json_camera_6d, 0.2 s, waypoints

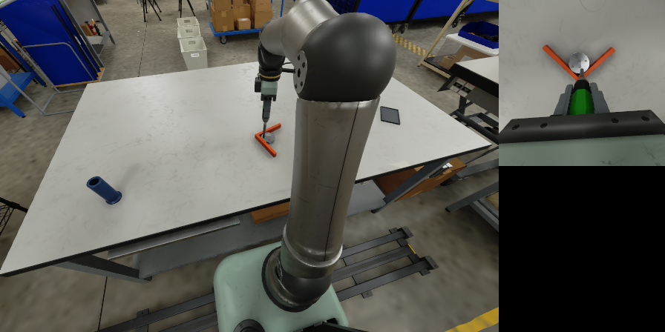R 62 -196 658, 0 63 78, -8 78 -63, 27. Base. Camera 550, 0 -60 -80
{"arm": {"position": [0.062, -0.196, 0.658], "rotation": [0.997, 0.062, -0.049, -0.080, 0.776, -0.625], "gripper": 0.027}, "base": [0.000, 0.000, 0.000]}

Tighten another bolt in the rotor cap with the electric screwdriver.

{"arm": {"position": [0.069, -0.203, 0.675], "rotation": [0.992, 0.124, 0.023, -0.070, 0.689, -0.721], "gripper": 0.000}, "base": [0.000, 0.001, 0.000]}
